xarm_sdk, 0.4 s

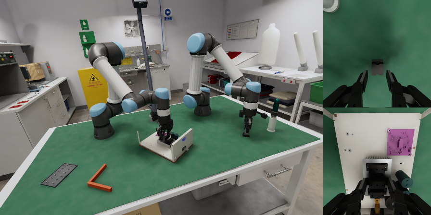R 383 -29 834, 0 0 -100, -53 85 0, 47. L 490 484 814, 0 0 -100, 79 -62 0, 43. Camera 1167 -251 1360, -89 24 -38, 29 95 -8
right.set_servo_cartesian([383.2, -29.3, 833.7, -179.8, 0.1, -147.9])
right.set_gripper_position(468)
left.set_servo_cartesian([490.3, 483.6, 814.4, -179.9, 0.3, 51.7])
left.set_gripper_position(424)

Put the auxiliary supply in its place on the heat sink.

right.set_servo_cartesian([384.1, -28.7, 830.5, -179.8, 0.1, -147.9])
right.set_gripper_position(372)
left.set_servo_cartesian([490.4, 483.5, 800.5, -179.9, 0.3, 51.7])
